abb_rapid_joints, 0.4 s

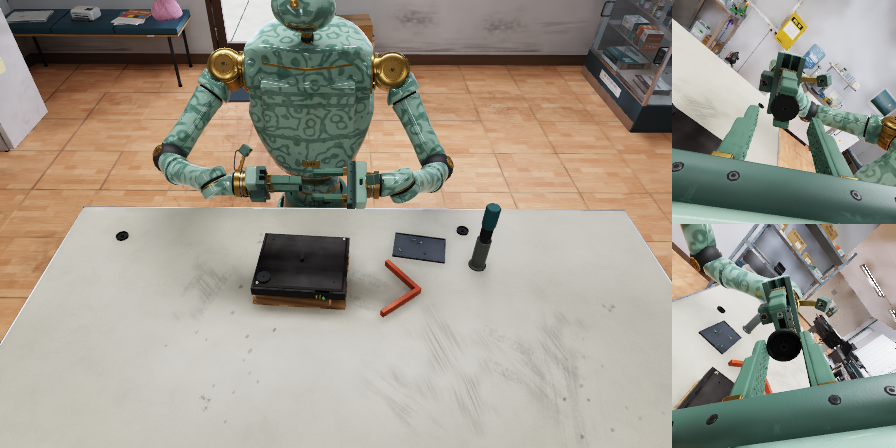R joints 56 34 -46 102 141 -54 -109, 502 -3 261, -1 100 0, 51 1 86, 35. L joints 45 30 -27 104 -83 70 -47, 502 47 260, 2 -100 0, -87 -1 50, 53. Torso joints 247. Base. Camera 1437 123 991, -73 -2 -68, -3 100 0
T_ROB_R: MoveAbsJ [56.4,34.1,-45.9,101.8,141.0,-54.1,-109.2], vmax, fine, tool0;
T_ROB_R: g_MoveTo 34.5;
T_ROB_L: MoveAbsJ [44.9,30.1,-26.8,103.6,-82.5,69.9,-47.2], vmax, fine, tool0;
T_ROB_L: g_MoveTo 53.1;
Set_torso [246.7];
Set_base [0.0,0.0,0.0];

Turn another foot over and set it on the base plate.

T_ROB_R: g_MoveTo 27.9;
T_ROB_L: MoveAbsJ [46.0,27.3,-29.1,103.2,-84.1,67.6,-44.9], vmax, fine, tool0;
T_ROB_L: g_MoveTo 46.7;
